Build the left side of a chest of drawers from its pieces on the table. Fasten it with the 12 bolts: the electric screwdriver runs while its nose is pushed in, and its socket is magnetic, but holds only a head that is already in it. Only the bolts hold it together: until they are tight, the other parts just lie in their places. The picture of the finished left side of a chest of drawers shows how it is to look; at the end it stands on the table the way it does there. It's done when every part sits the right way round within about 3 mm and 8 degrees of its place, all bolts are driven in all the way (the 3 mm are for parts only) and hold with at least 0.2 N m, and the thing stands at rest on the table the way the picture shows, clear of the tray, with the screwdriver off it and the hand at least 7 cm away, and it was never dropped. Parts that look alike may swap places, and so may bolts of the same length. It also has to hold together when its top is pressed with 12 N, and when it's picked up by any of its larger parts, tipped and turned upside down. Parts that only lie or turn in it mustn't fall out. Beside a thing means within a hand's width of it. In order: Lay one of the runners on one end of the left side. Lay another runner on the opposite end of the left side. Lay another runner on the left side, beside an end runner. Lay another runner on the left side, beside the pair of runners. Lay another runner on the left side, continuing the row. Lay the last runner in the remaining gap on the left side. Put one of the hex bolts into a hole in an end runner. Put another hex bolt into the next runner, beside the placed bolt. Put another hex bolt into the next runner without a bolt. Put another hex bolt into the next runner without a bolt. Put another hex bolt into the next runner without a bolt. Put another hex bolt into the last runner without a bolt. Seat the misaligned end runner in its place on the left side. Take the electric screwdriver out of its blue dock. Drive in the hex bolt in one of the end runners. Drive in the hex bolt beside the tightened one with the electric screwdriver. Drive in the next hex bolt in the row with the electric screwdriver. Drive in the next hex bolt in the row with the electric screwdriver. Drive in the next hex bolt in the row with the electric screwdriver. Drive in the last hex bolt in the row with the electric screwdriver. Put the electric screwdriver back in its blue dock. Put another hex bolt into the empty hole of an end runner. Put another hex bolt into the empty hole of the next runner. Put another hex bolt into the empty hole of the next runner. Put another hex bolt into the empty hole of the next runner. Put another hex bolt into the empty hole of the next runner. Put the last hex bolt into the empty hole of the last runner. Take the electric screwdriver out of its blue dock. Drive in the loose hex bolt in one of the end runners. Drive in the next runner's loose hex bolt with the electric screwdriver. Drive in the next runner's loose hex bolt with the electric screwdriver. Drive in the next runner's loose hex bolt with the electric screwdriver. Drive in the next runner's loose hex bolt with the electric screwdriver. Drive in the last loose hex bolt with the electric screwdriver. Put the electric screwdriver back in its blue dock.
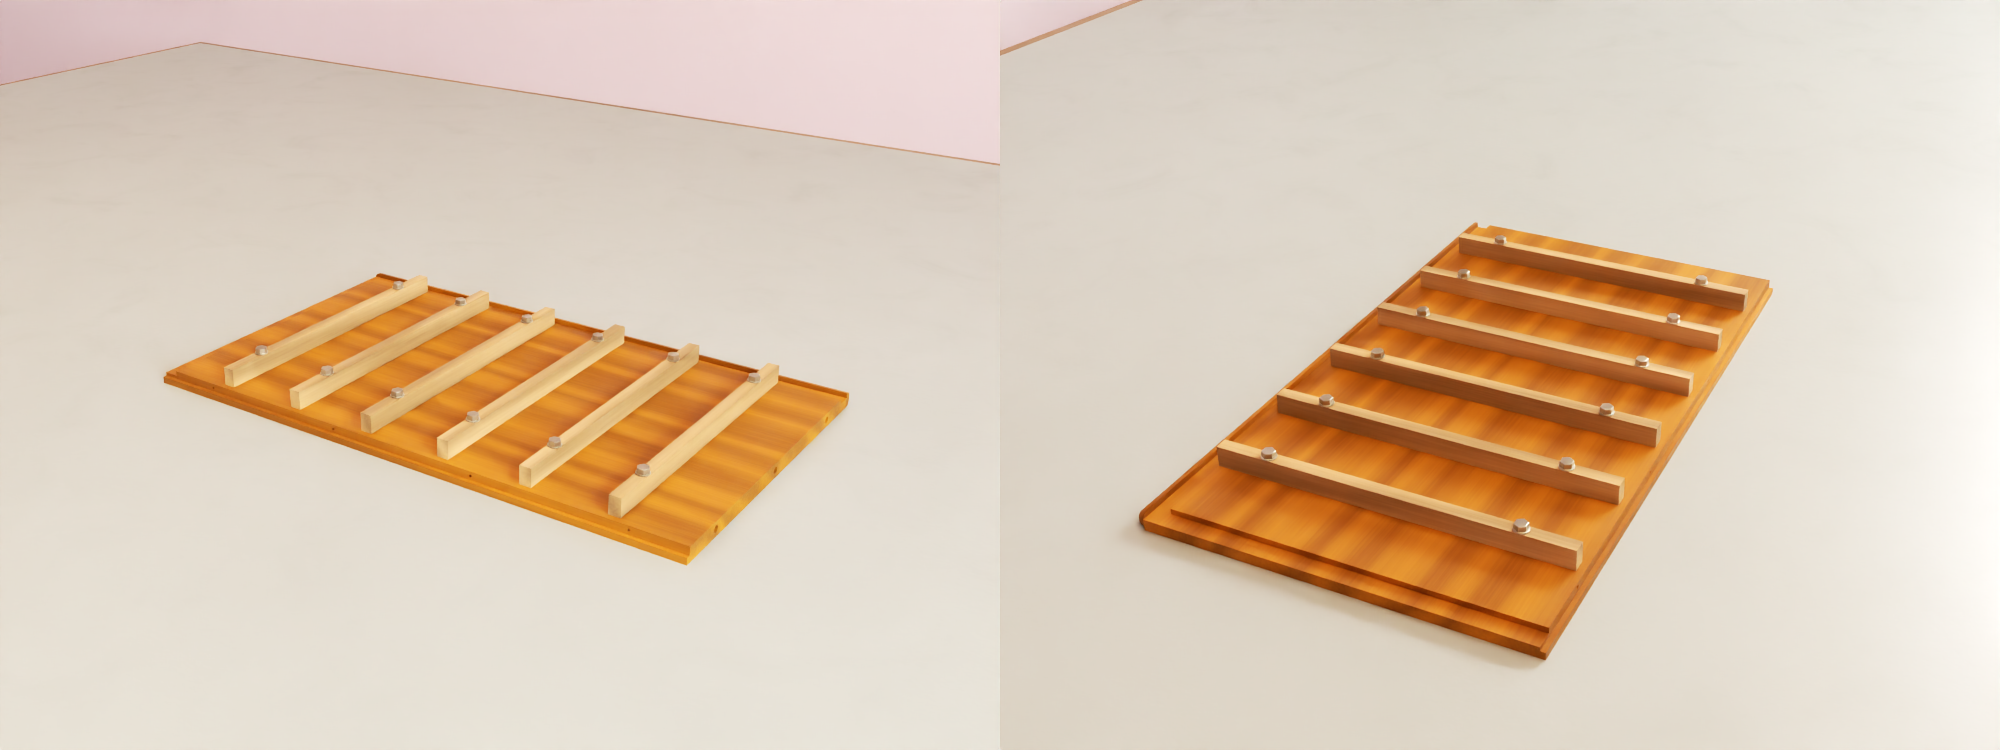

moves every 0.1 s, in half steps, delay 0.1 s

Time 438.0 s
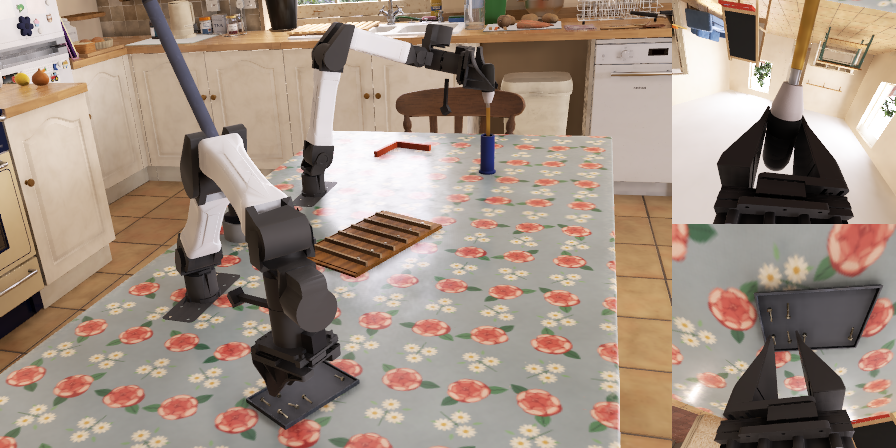C523 R466653458504600496563500578030 L599600708584516449552500586036

hold
hold
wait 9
R505516507504500500496 L510470503
R505518507504502500500 L512478502
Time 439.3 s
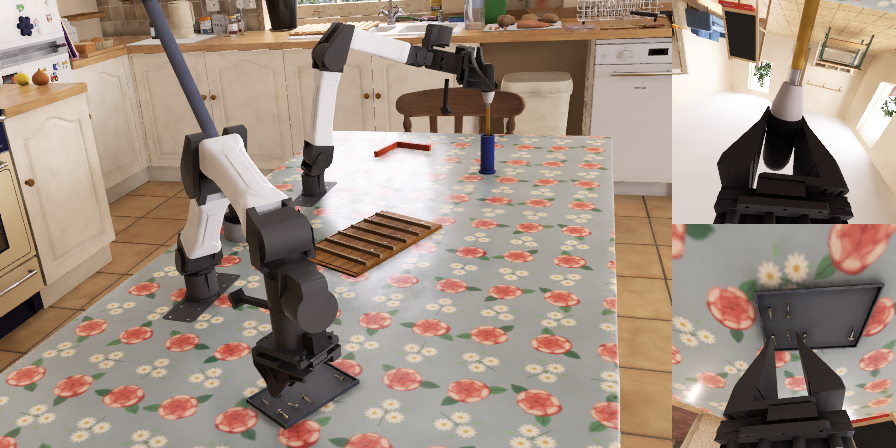C523 R466654458504600497563500578030 L599600708584516449552500586036

R504520505503504501500 L512488502505502485500
R506522504503504501496 L510504498
R507526506503504503500 L509516494
R507528506503504503496 L509528494507502484500
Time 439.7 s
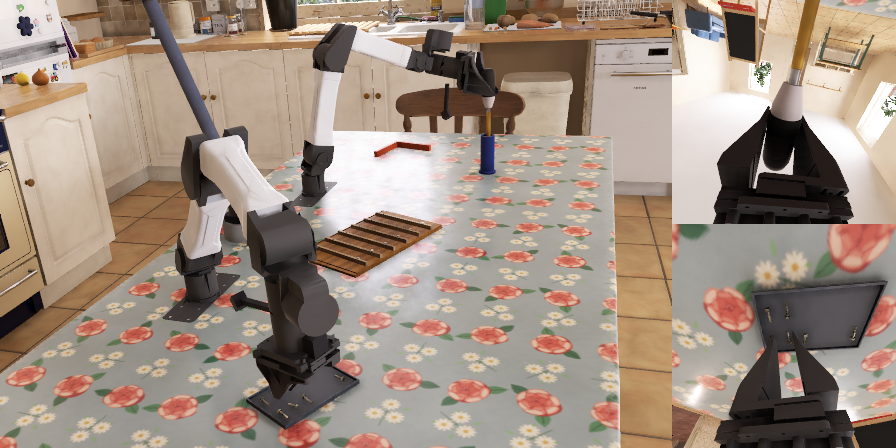C523 R466655458504600497565500576022 L599606708585516449552500586036

R507528506 L511532496
R506528504501502502496 L511532496507504484500
R504528505 L511526496
R502528506503500503495 L511516496
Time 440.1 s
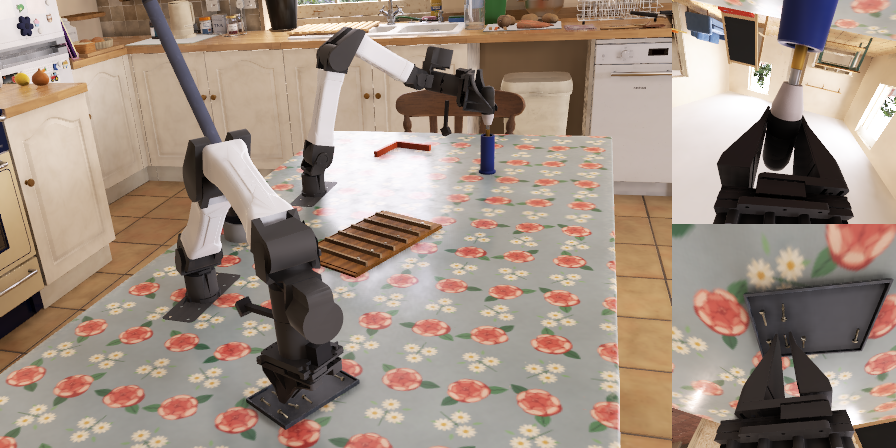C523 R468658458504600497566500575014 L599618708584517449552500586036

R502524506 L513506495
R501520504503500503497 L513494495
R501516504501500502500 L513486495
R501516504501500502497 L512480497
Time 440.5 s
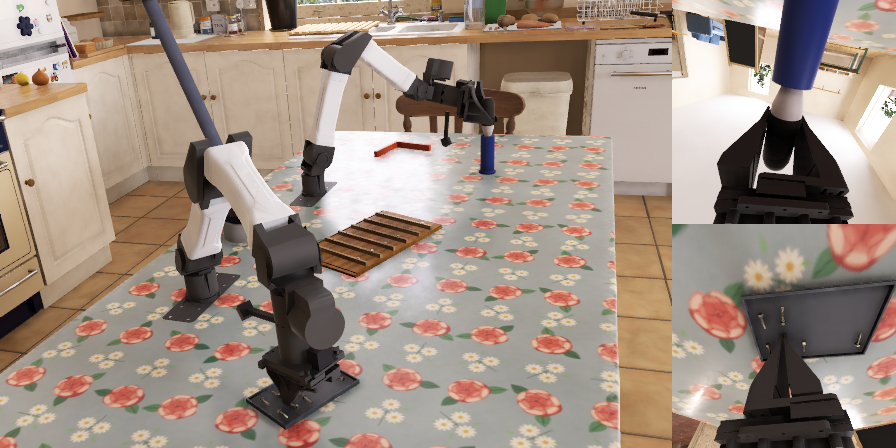C523 R467659458503600497566500575002 L599624708584517449552500586036

L512476497
hold
R501516504503500501505
hold
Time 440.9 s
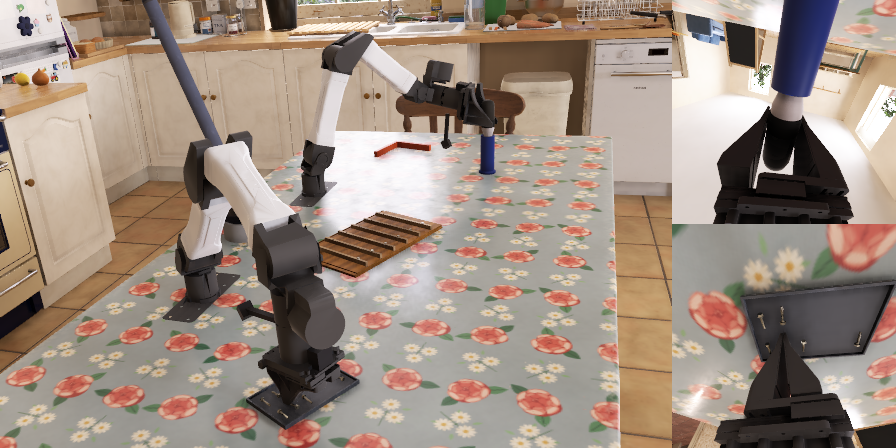C523 R468659458503600497566500575002 L599625708584516449552500586036

hold
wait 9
L509476496506502487500
L505496496502500495500
L501512497500500500500
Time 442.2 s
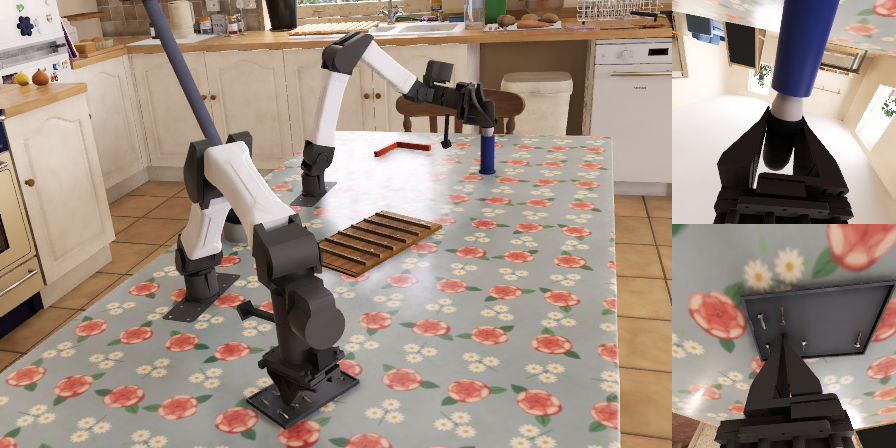C523 R468659458503600497566500575002 L599625708584517449552500586036

L501512497501500502500
L501512497499500503500
L499514498
L499516498499500503524
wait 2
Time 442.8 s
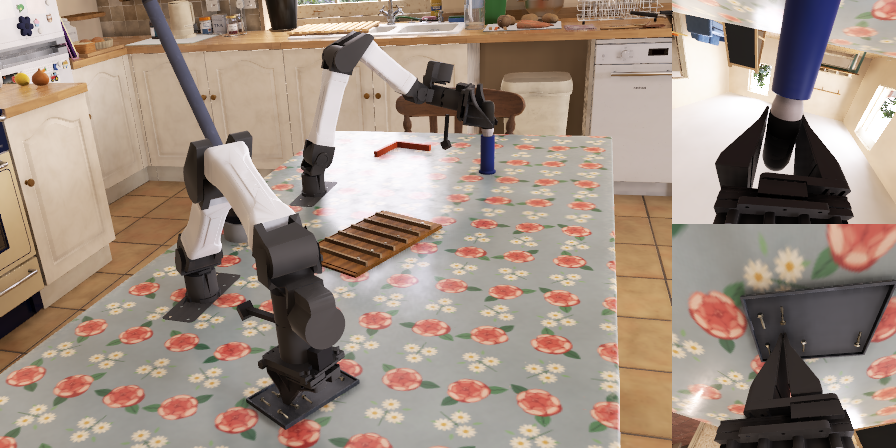C523 R468659458503600497566500575002 L599626708584517449552500586059

hold
L497512499
L491502504500500500500
L481494507501502497500
L469492514
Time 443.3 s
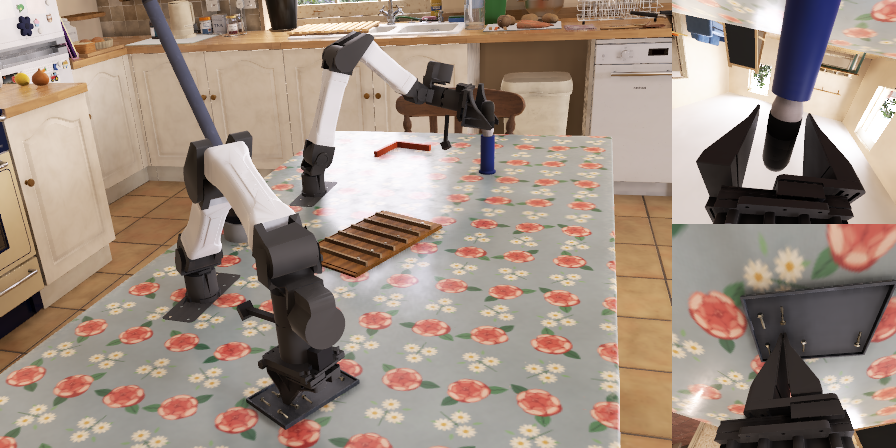C523 R468659458503600497566500575002 L598627708584517449552501585060

L460486524
L454484531
L449486533
L445492530
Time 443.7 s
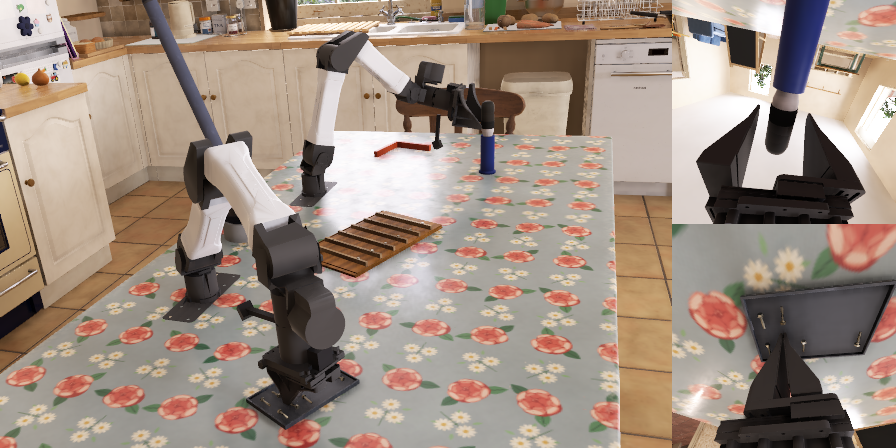C523 R468659458503600497566500575002 L591625713584516449552499586060

L446496526
L452498519
L462500513
L474498506498502501500
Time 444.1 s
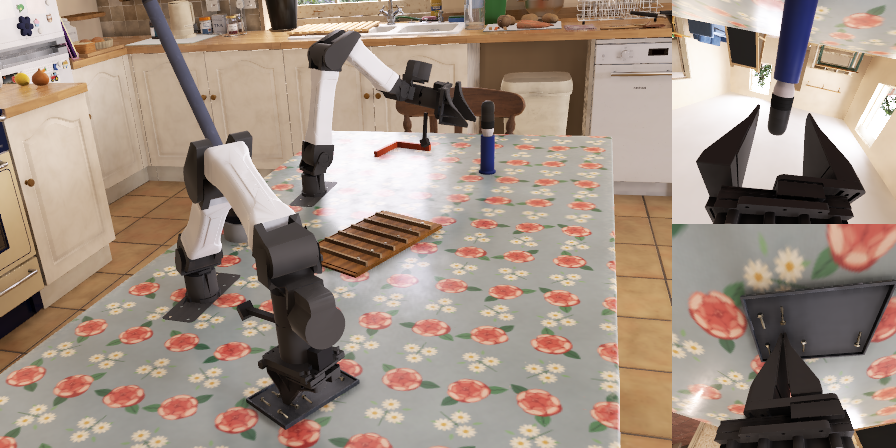C523 R468659458503600497566500575002 L583625717584516449552499586060

L486498501
hold
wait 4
R503506503500500500500 L490498491501504502496
R506480500497500499500 L485500474501508502500
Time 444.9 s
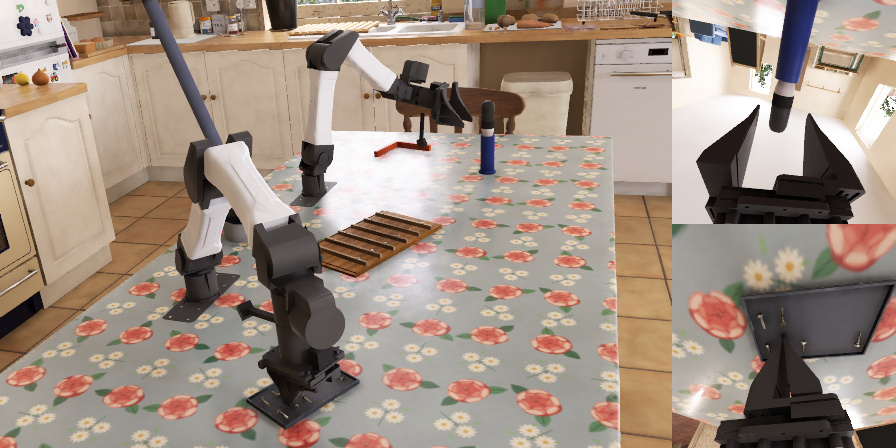C523 R468659458503600497566500575002 L582625718584516449552499585060

R513458499496498495500 L475504452501516504496
R521442505494494491500 L461508427503524507500
R534436517495488487500 L444512408502530510496
R552436540497482482500 L428514399503534512500
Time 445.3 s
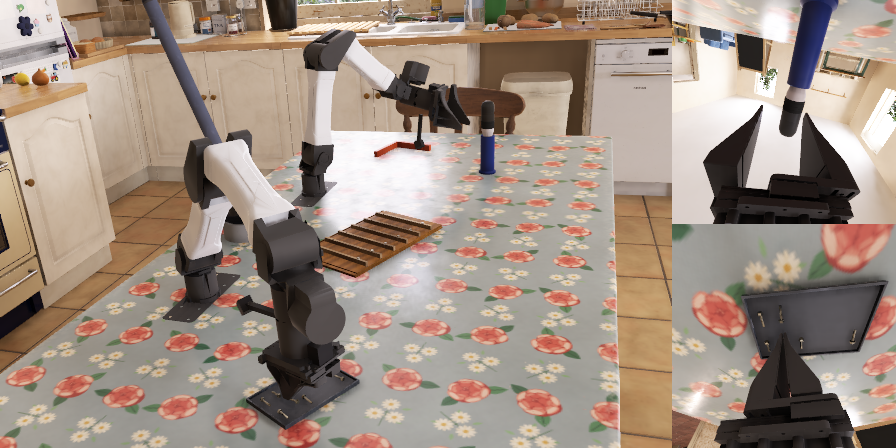C523 R469656459504600498565499576002 L578627710579520442559500580048

R567444562501476476500 L418512401501536513496
R573454581505472474500 L414508403498536512500
R570462595509468475500 L408504403497536510496
R563470600509466475500 L402502405495536509500
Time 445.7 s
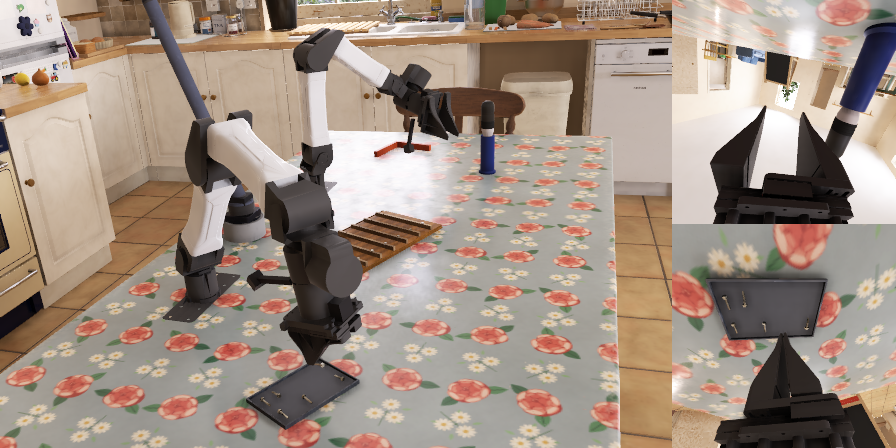C523 R481647470518598501552490585002 L565629693564526427574504567040

R558470604509466473500 L400498410495536509496
R553468606509466473500 L397496414492534507500
R549464608511466472500 L406490419491532506496
R543468610511466472500 L423482425493532505500
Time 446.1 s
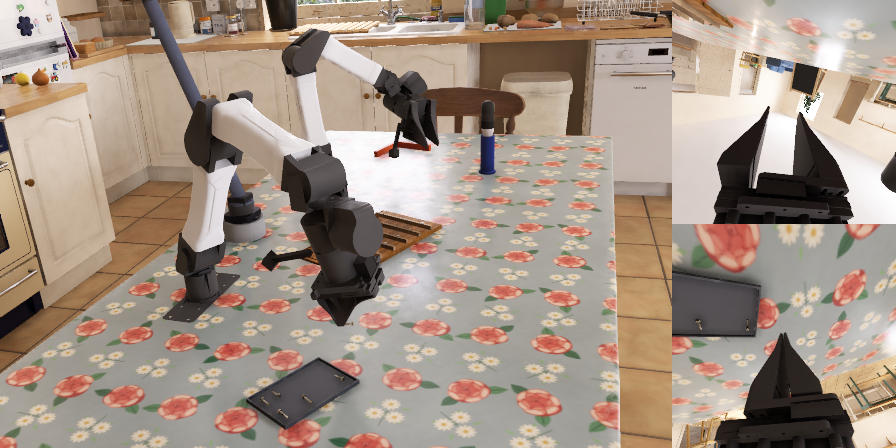C523 R492642489532594512530478593002 L548629677546526415586509550032

R537472615511466472500 L448478428493532505496
R530476619511466474500 L472480429495532509500
R522474622513466473500 L493482428495532509496
R512474622514464475500 L505486425497532510500
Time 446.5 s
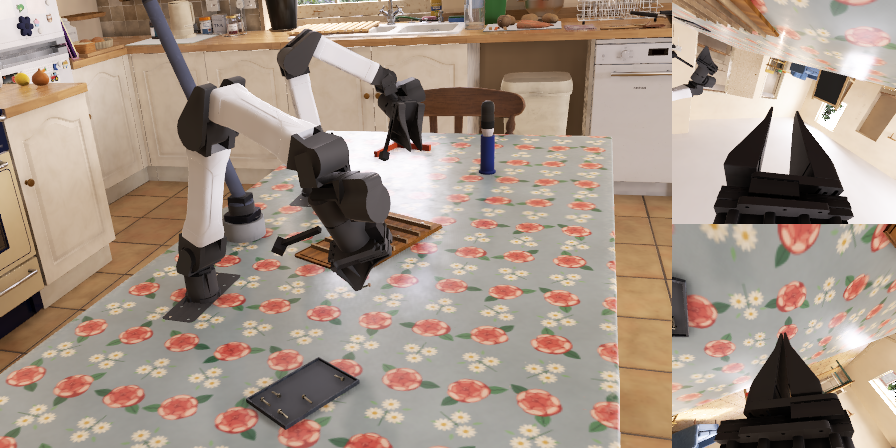C523 R498637510542587527505469595002 L540626664528525407593515532024

R502474620514464475500 L506488422499530509496
R495478618516464474500 L504488419499530509500
R489480618516466474500 L503488415501530508496
R481480615516466474500 L500492414501530508500
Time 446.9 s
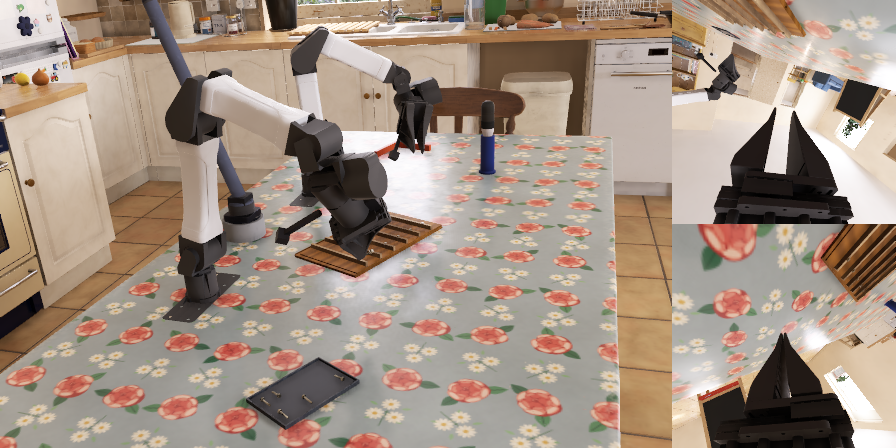C523 R499633532546577544478461590002 L540624650507525404597521513016

R474480614516466474500 L498492413502530506496
R467482612518464476500 L493494412502530506500
R463484607519464477500 L486494411502530506500
R459488598517466478500 L479498409503528507500
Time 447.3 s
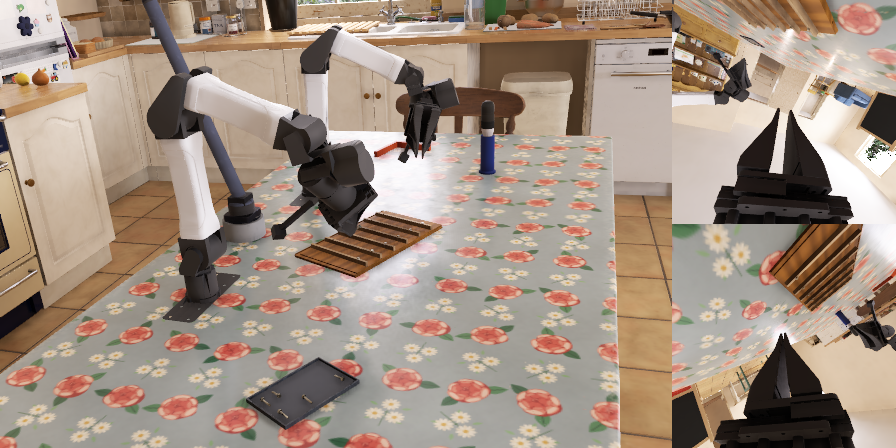C523 R494630553545565562454458578002 L538623634487525404597525494012

R459492583514472482500 L472500408506528509500
R465494563511478485500 L467502406506530509500
R476494542509484490500 L463502405505530507500
R486496525506490493500 L454504406507530506500
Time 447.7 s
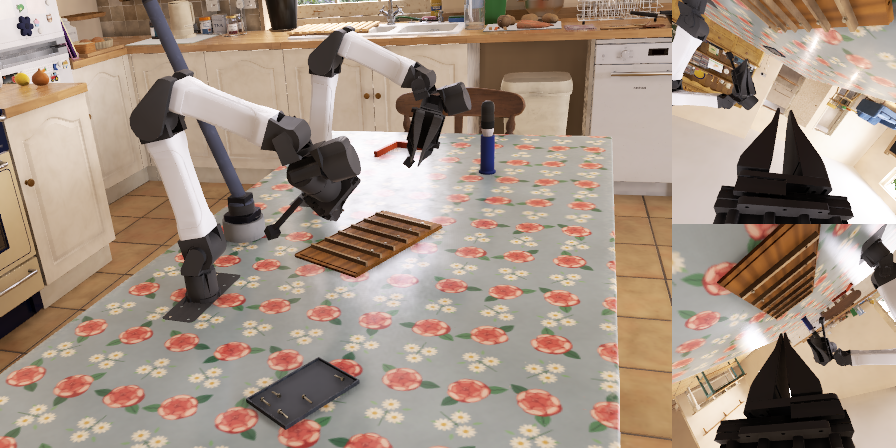C523 R487629567540555573437458566002 L533622617468526409592530476012

R493498514 L448506407507528506500
L442510407507528506500
L436512409507530506500
L431512411507530506500
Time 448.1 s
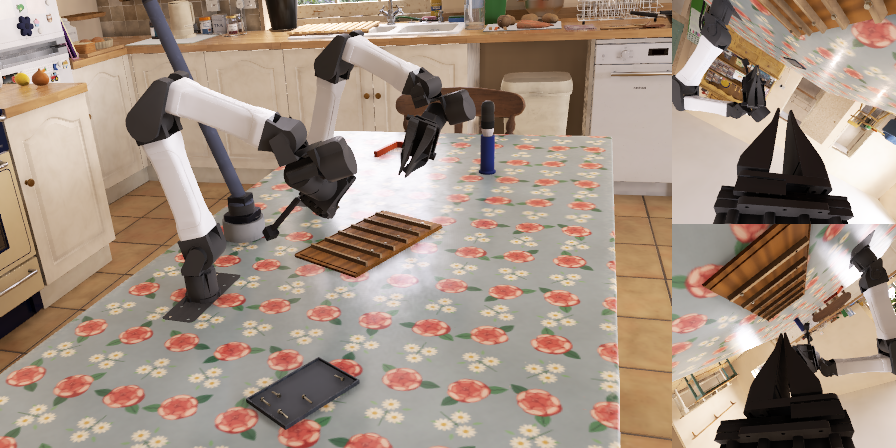C523 R486629568539554575435458564002 L522623601450526418585535460012

L424512416509530505500
L415516422509528505500
L410518426509528505500
L409520433509528505500
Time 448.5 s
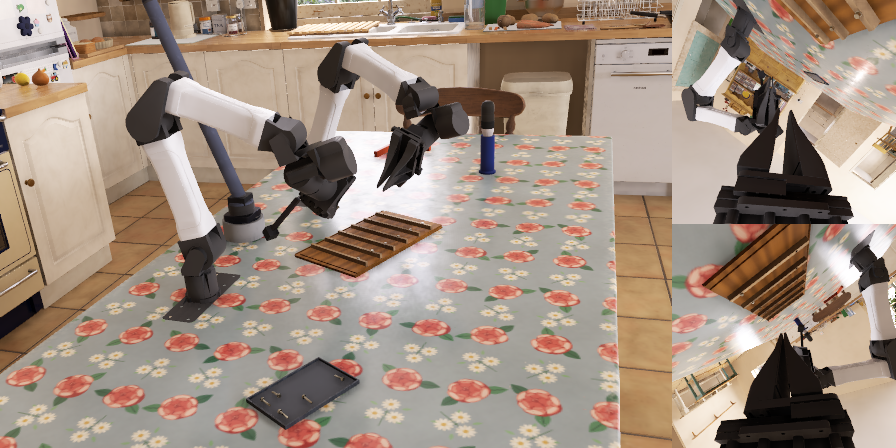C523 R486629568539554575435458564002 L508624586434527430574539445012

L419518437507524502500
L436514446506516500500
L452510454504510499500
L471506464
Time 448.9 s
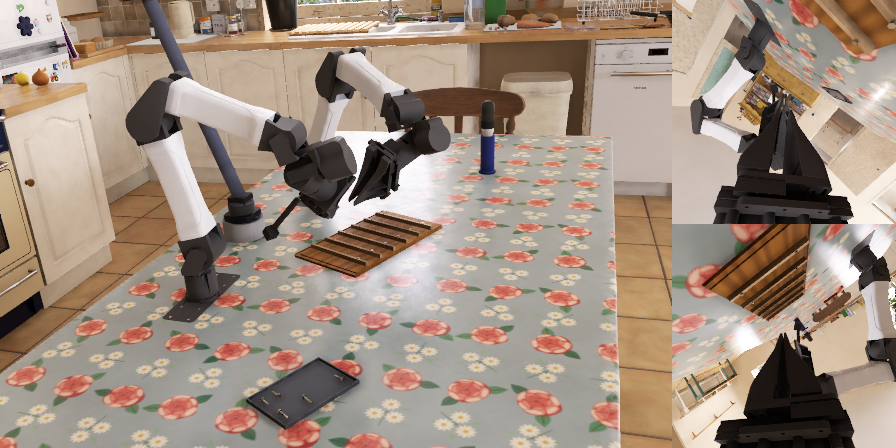C523 R486629568539554575435458564002 L494626576424527441565543437012

L485506474
L493506483
L497506488
L498508490
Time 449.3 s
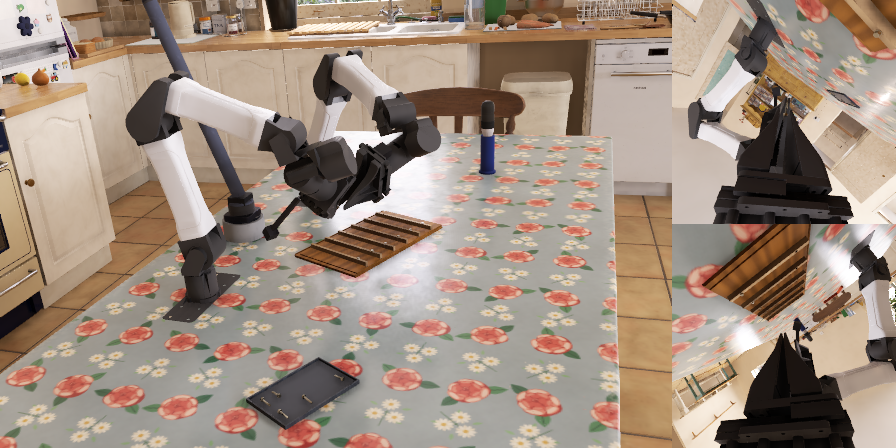C523 R486629568539554575435458564002 L491626572423527442564543436012

hold
hold
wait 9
L498510490
L499510486
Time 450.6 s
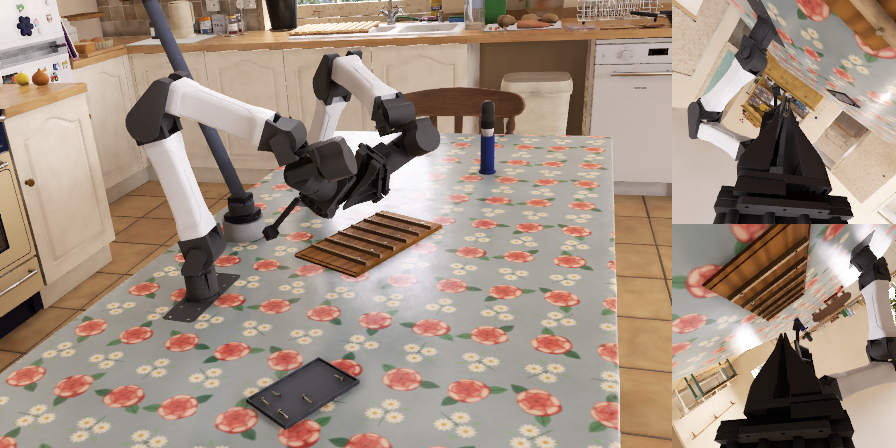C523 R486629568539554575435458564002 L490626572423527442564543436012

L497510482
L497510482
L495508481
L495506483
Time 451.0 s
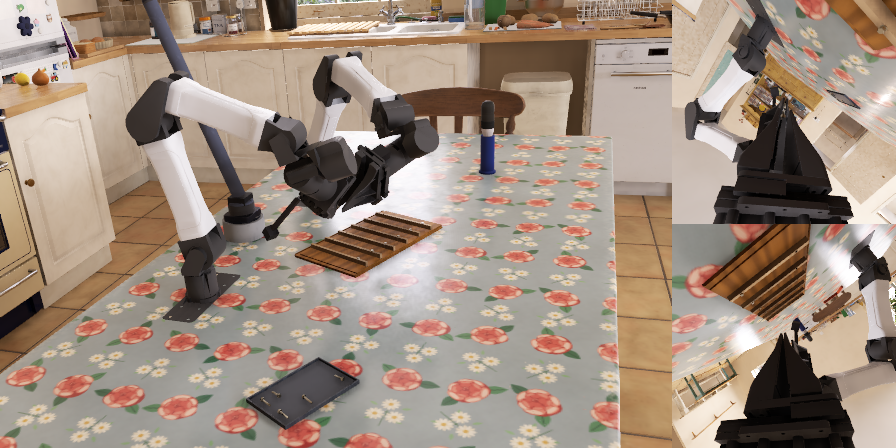C523 R486629568539554575435458564002 L490626570423528442564543436012

L495506483
hold
hold
hold
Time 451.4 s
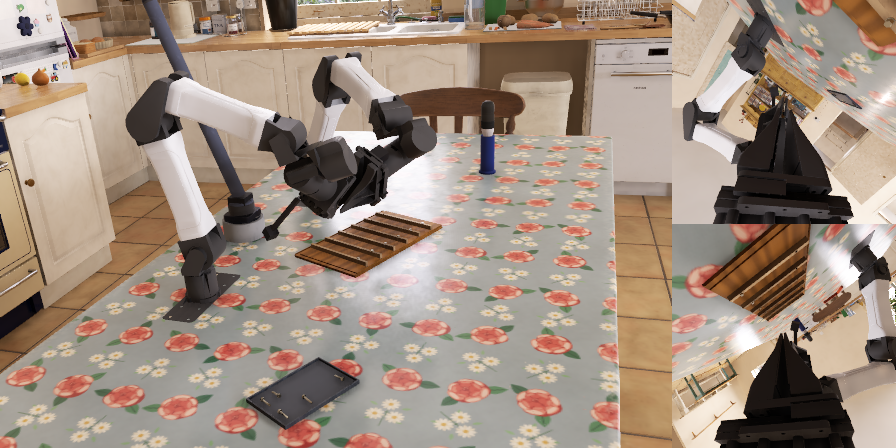C523 R486629568538554575435458564002 L489626569423528442564543436012

hold
hold
L501508491500500500497
hold
L499506492499500498497
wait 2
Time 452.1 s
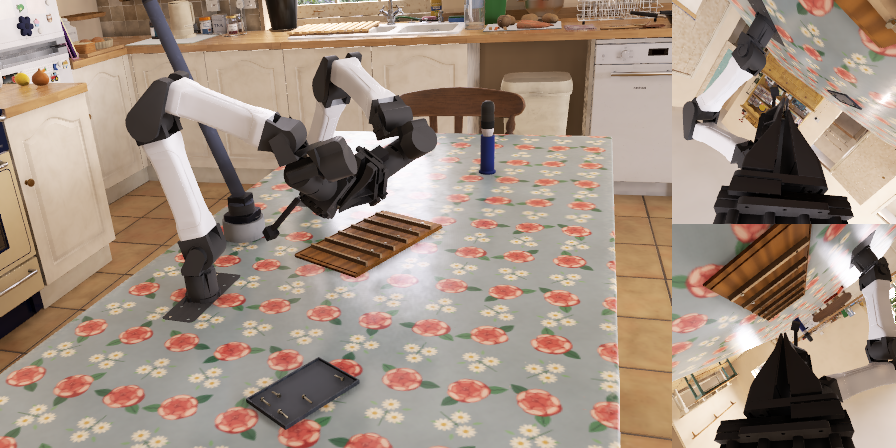C523 R486629568539554575435458564002 L489626569423527442563544436006

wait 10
R498496507503498497514
R498496507503498497510
hold
hold
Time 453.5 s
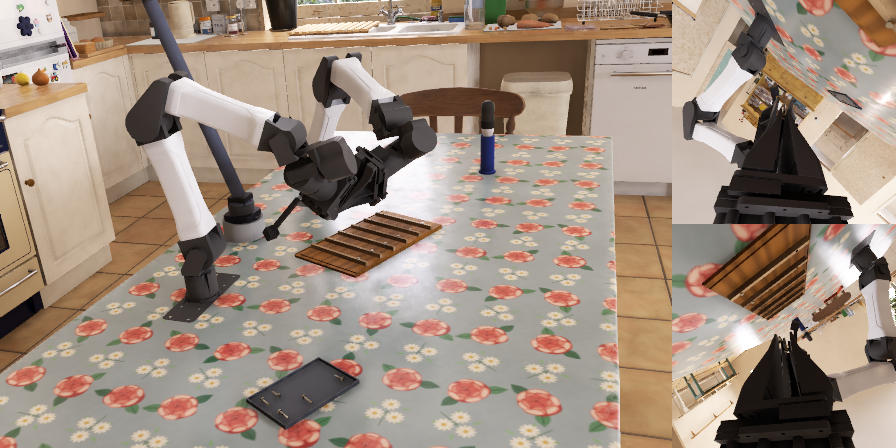C523 R487629568539554575435458563012 L489626569423527442563544436006

L504506494501498497500
L511500500500496496500
L520496507502492495500
L529500512507486491500
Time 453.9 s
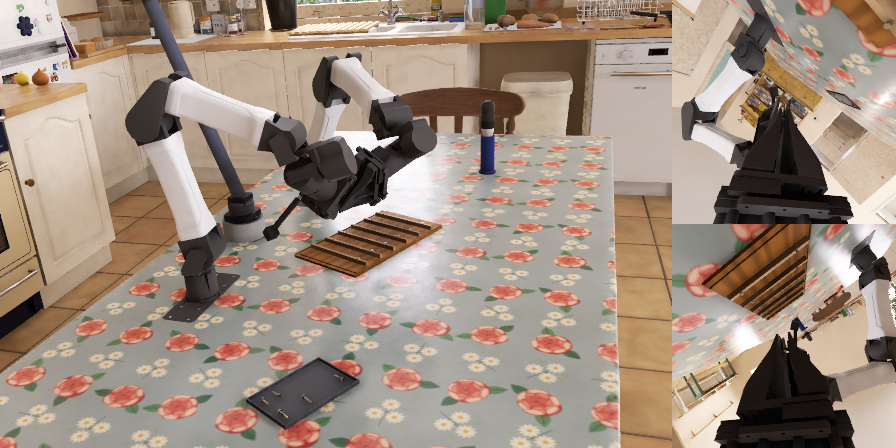C523 R487629568539554575435458563012 L489627569424528442564544437006

R495498504 L540506519510480487500
R494496496 L541508522512476482500
R489496487500500500500 L534508521513476480500
R476498477498504505500 L513514521517478478500
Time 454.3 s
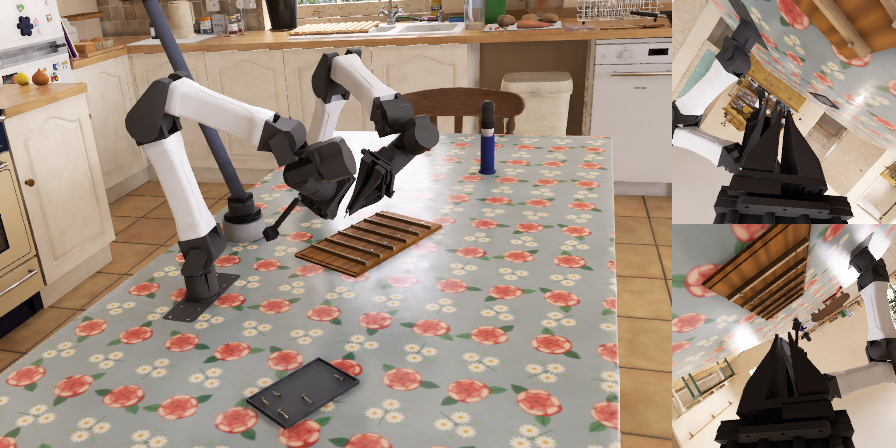C523 R485629568538554575435458563012 L495630572435540436575543450006

R467502476495506510500 L494522522520478475500
R458502486491506516500 L481528527524476473500
R458504502487508522500 L472526528523476472500
R460508507482514526500 L475524529521476470500
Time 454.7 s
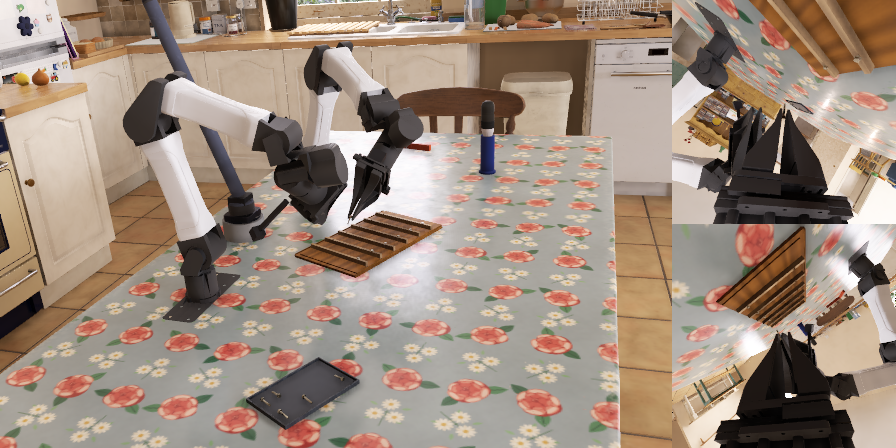C523 R479630565536560571442455568012 L494636576452558434588537469006

R462512513479518530500 L481522533517474472500
R464516512477522528500 L486518536515470473500
R467516509478524526500 L489516539512468471500
R470518505477526524500 L491514538510468470500
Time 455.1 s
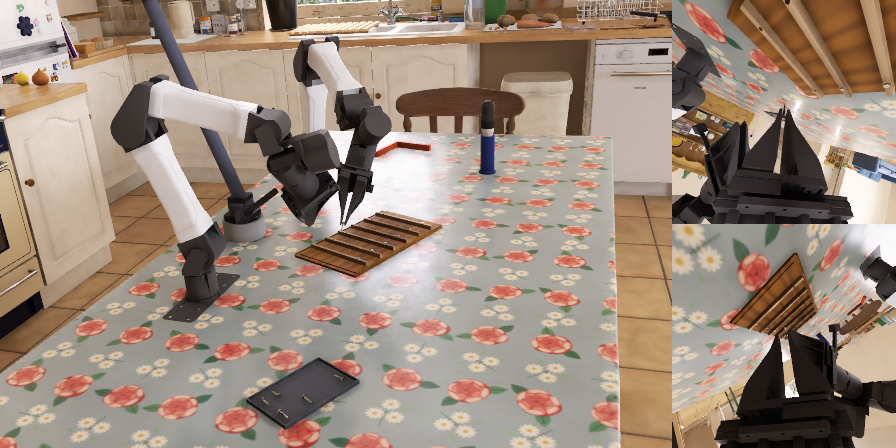C523 R473632567533574558460455580012 L490641582475572435597524490006

R472522505478528520500 L489512539506470472500
R476528505479530517500 L483510534504476477500
R480530504479532513500 L474508527501482480500
R486530501480534510500 L466504522500490483500
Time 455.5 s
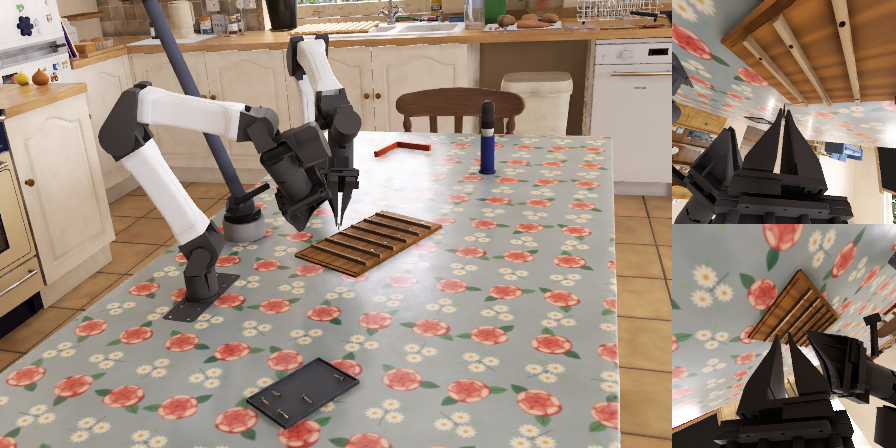C523 R469636568534584542482462591012 L487644589497577436599509506006

R487530499481536505500 L458504519499494486500
R488530498484538502500 L460506514496496489500
R491528499485538500500 L465512509496498491500
R494526500486538497500 L477522507500498494500
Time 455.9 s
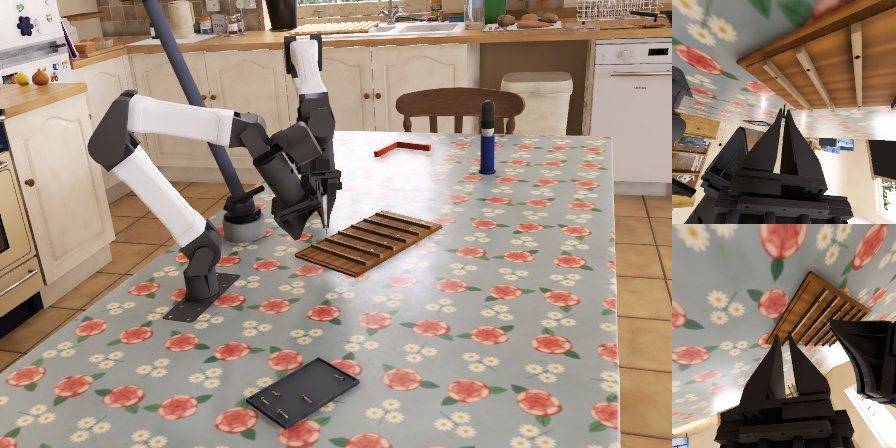C523 R467641568540588525505470595012 L480646591504576436600502509006

R497524499489538494500 L484528504501498497500
R499524498490540491500 L490528502
R503522497493540488500 L491526499
R506520498495538487500 L492526501
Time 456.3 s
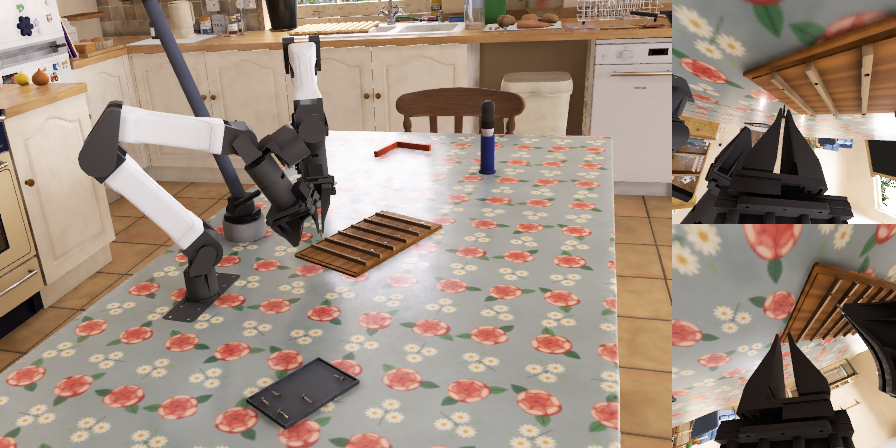C523 R467644569549587510528474592012 L478649592505576435600502509006

R507518497497536486500 L494522502
R506514498497530488500 L495520504
R504510499500522489500
R504506499499514492500 L496512501
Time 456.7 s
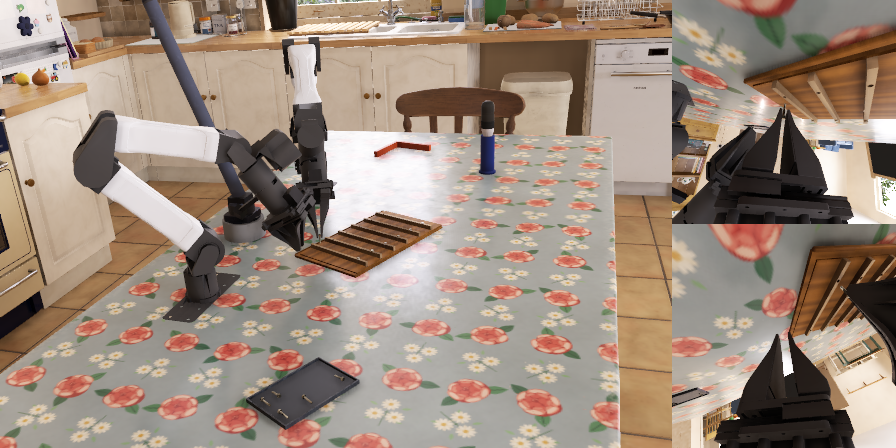C523 R469646568557582500543471586012 L477651592505576436600502509006

R502506499
L496512501
hold
hold
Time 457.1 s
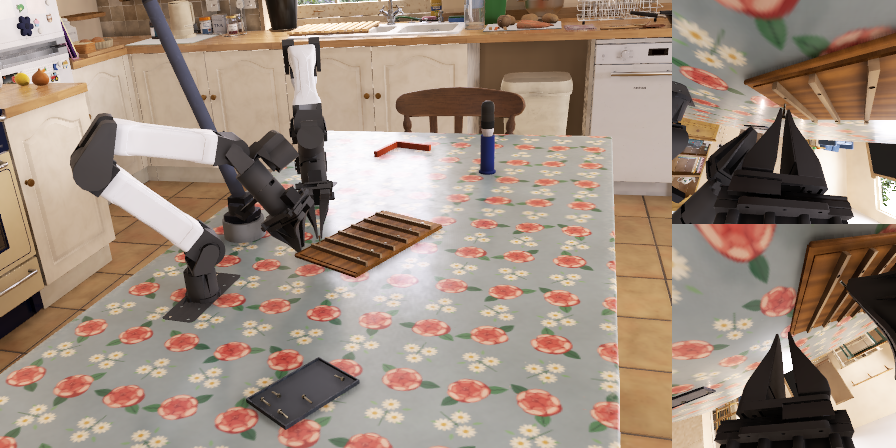C523 R469646568558581498544470585012 L477651592505576435600502509006

hold
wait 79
R501500502503502501540 L504506505
R505494507504504505540 L518498514500500500500
R508490516507504512540 L533492530
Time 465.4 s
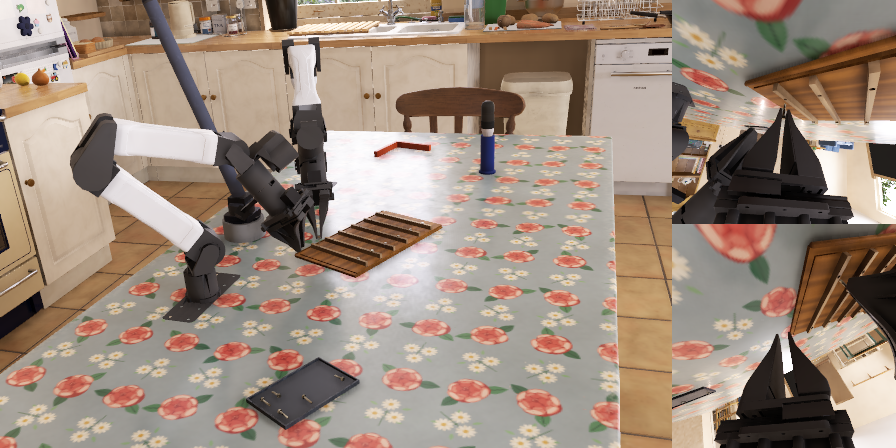C523 R469647569558582499544470584025 L477652592504576436600502509006

R514486525511504522522 L555486552
R520484533515506526500 L565484567
R522488539517508532500 L561486573501500502500
R525494542518510534500 L549492569
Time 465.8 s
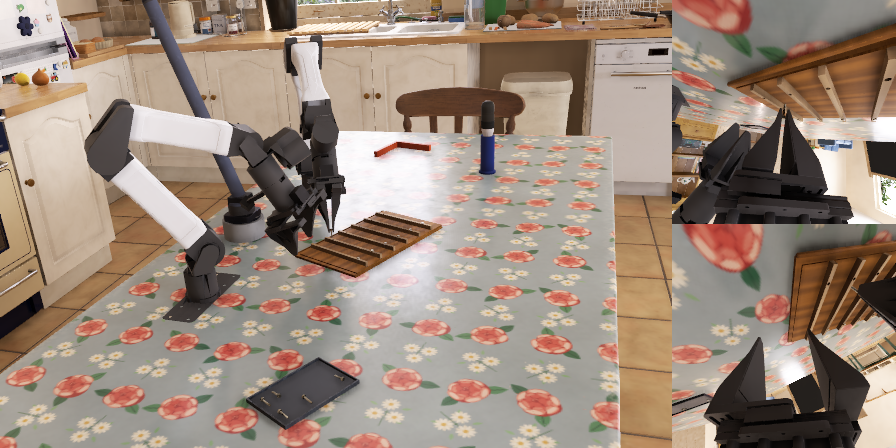C523 R471646573545589502551472582059 L487649600505576435600501509006

R527500541517512536500 L534498558
R528504538517512536500 L519502544
R527508537516512535500 L509502529501502502500
R523516530514512529500
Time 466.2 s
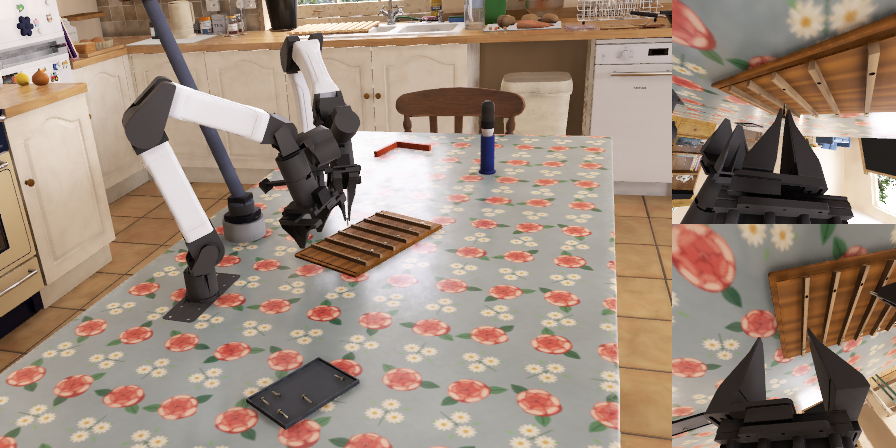C523 R475647580523597509561478576059 L494648609505576435600501509006

R513524521509508522500 L500502511
R505530513504506516500
R503528507
R506520504503502501500
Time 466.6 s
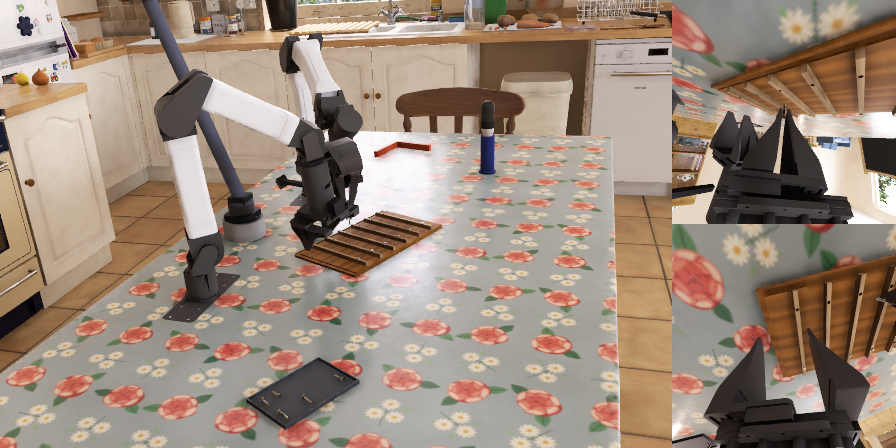C523 R476652583510599512567484572059 L494648609505576435600501509006

R503516503
R496514501
hold
hold
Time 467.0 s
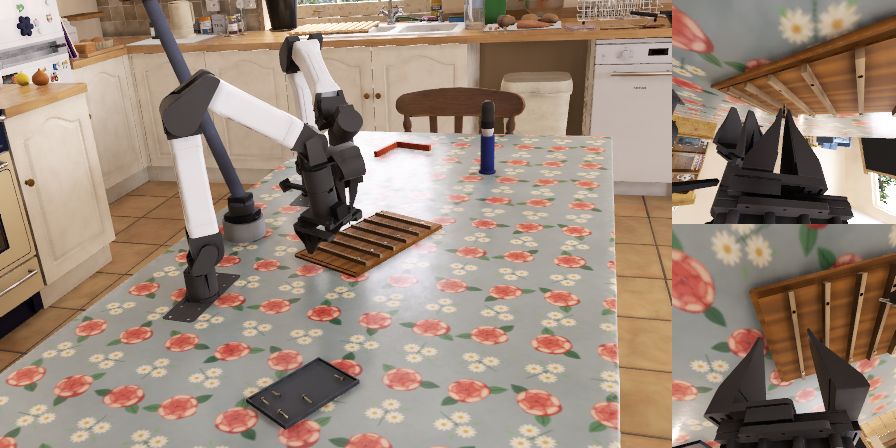C523 R478653584512598513567482572059 L494648609505576435600501509006

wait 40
R497508499
R497514499499500503500
R497520499
R495524498498498501500
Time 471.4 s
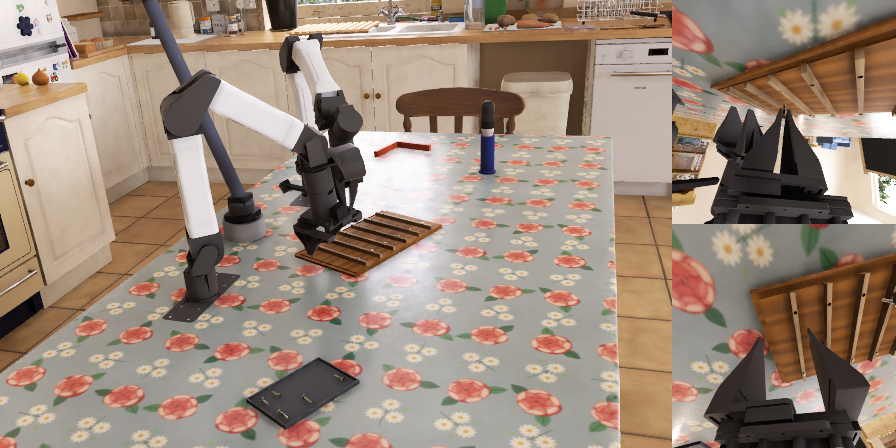C523 R478654584511599513567483572059 L494648609505576435600501509006

R493526498
R495524498
R496522500
R497518499
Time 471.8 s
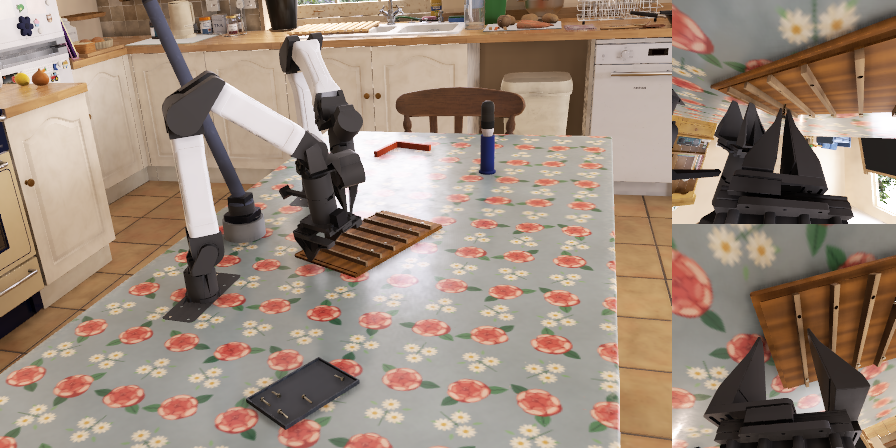C523 R477657584512598513567483572059 L494648609505576435600501509006

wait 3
R495508498
hold
hold
R497508499498498501494
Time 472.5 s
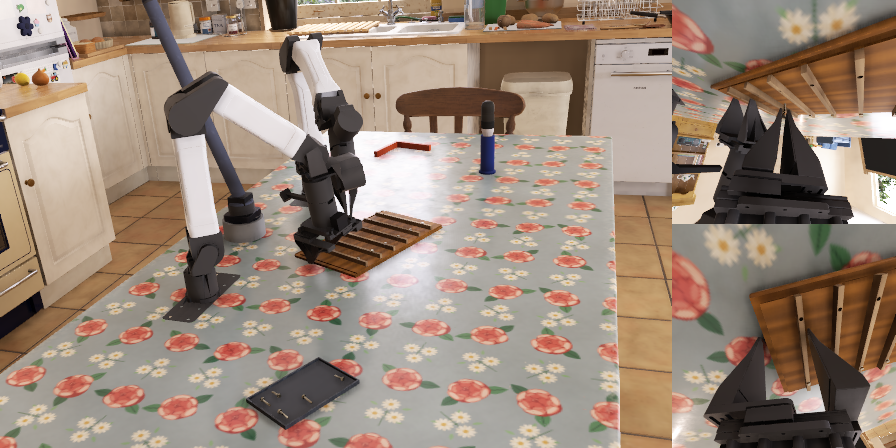C523 R477658584511598513567483572059 L494648609505576435600501509006

hold
hold
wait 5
R497506497498500501497
hold
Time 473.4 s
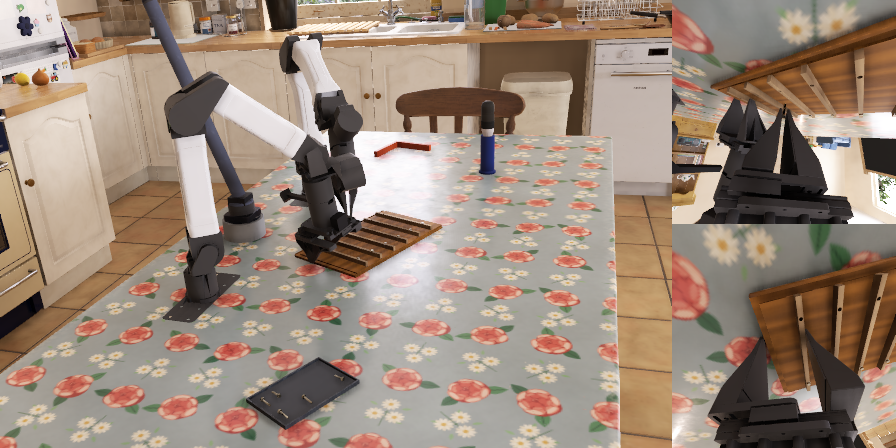C523 R477659584512598513567483572053 L494648609505576435600501509006

R496506500
hold
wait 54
R495506498499498503504
hold
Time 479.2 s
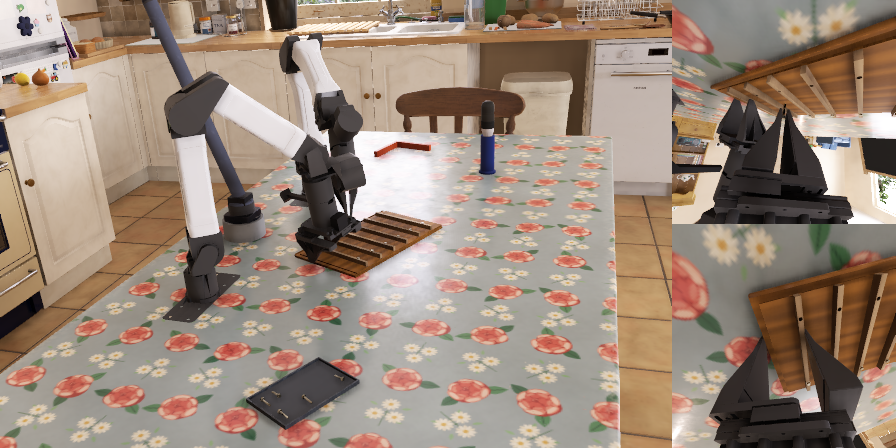C523 R478659584512598513567483572051 L494648610505576435600501509006

R496506500498498501497
hold
hold
R496506500499500503500
